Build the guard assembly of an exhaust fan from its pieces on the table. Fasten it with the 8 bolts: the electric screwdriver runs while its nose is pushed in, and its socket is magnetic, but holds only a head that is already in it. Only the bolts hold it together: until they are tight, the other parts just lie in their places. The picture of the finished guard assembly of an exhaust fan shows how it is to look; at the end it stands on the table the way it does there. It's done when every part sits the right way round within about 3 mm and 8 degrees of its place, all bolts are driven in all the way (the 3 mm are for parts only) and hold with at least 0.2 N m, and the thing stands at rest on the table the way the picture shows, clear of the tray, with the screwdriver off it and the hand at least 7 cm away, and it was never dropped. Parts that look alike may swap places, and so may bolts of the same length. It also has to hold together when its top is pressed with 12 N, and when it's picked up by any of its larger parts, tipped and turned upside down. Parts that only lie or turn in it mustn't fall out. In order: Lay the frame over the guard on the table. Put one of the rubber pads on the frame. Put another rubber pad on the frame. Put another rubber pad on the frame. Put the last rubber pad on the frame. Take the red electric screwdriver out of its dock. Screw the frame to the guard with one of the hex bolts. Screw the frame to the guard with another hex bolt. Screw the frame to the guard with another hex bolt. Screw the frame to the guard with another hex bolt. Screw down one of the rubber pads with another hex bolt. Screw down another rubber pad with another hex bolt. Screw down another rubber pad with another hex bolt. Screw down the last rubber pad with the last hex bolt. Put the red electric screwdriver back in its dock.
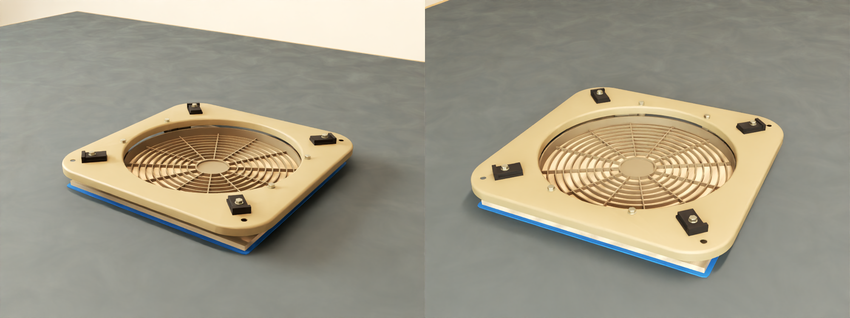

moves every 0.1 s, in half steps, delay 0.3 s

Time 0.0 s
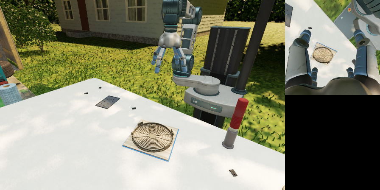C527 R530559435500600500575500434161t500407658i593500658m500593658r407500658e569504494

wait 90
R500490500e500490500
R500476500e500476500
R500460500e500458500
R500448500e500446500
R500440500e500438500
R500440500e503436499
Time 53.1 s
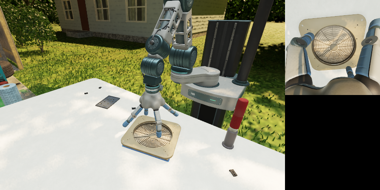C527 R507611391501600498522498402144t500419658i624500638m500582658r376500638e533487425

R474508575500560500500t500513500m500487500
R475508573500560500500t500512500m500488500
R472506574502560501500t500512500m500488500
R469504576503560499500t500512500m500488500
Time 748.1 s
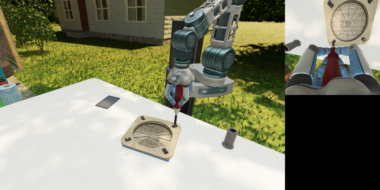C527 R538588396502600500471501596027t500479657i523500656m500525656r477500657e587482428

Rm503463475
R497498501t501522488m503463475
R497498496t501522488m503463475
R500498496t501522488m503463475
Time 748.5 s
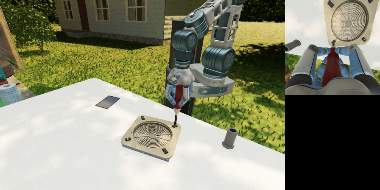C527 R538588397502600500471501596027t500479656i523500656m500525656r477500657e587482428

R502500496m503463475
R505500498m503463475
R504498500t501522487m503463475
R504500505t501522487m503463475
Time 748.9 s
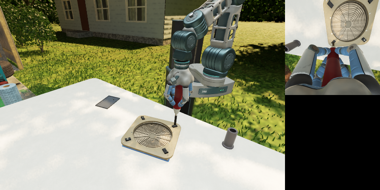C527 R538589396502600500471501596027t500479656i523500656m500525656r477500657e586482428

R502498505t501522487m503463475
R499498506m503463475
R496500503m503463475
R498498499m503463475
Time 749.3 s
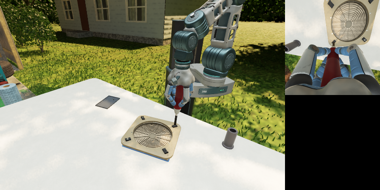C527 R538589396502600500471501596027t500479656i523500656m500525656r477500657e587482428

R499498497t501522488m503463475
Rt501522488m503463475
Rt501522488m503463475
Rt501522488m503463475
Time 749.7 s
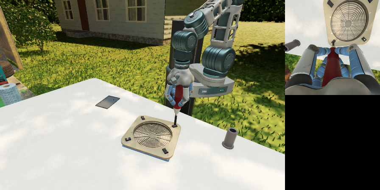C527 R538589397502600500471501596027t500479656i523500656m500525656r477500657e587482428

Rt501522488m503463475
Rt501522488m503463475
Rm503463475
R501502498m503463475
R501506498m503463475
R500510500m503463475
Rm503463475
Rm503463475
Rm503463475
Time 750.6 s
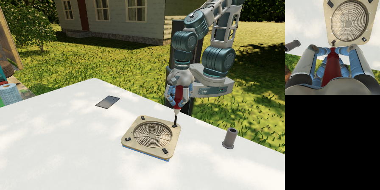C527 R538589396502600500471501596027t500479656i523500656m500525656r477500657e586482428

R500506500m503463475
Rm503463475
Rm503463475
Rm503463475
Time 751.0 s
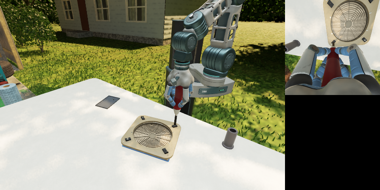C527 R538590396502600500471501596027t500479656i523500656m500525656r477500657e586482428

Rm503463475
R502506501m503463475
Rm503463475
Rm503463475
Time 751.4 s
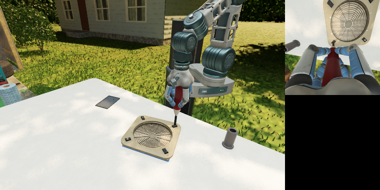C527 R538590396502600500471501596027t500479656i523500656m500525656r477500657e586482428

Rm503463475
R500506500m503463475r540500472
Ri463499476m503463475
Ri463499476m503463475
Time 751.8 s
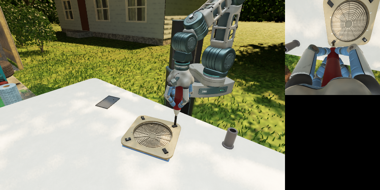C527 R538590396502600500471501596027t500479656i523500656m500525656r477500657e586482428

Ri463499476m503463476
Ri463499476m503463476
R500506500i463499476m503463476
Ri463499476m503463476
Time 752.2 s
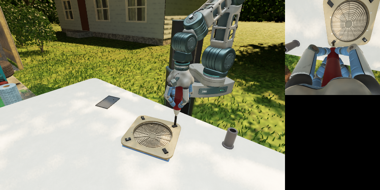C527 R538590396502600500471501596027t500479656i523500656m500525656r477500657e586482428

Ri463499476m503463476
Ri463499476m503463476
Ri463499476m503463476
R500506500i463499476m503463476
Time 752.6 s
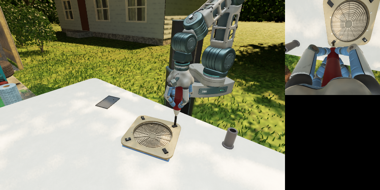C527 R538590396502600500471501596027t500479656i523500656m500525656r477500657e586482427

Ri463499476m503463476
Ri463499476m503463476
Ri463499476m503463476
R502506501i463499476m503463476r540499472
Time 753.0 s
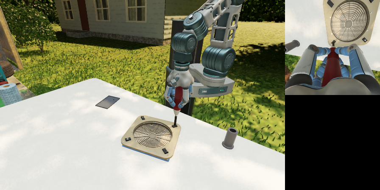C527 R538590396502600500471501596027t500479656i523500656m500525656r477500657e585482427

Ri463499476m503463476r540499472
Ri463499476m503463476r540499472
Rt501522487i463499476m503463476r540499472
R501506498t501522487i463499476m503463476r540499472
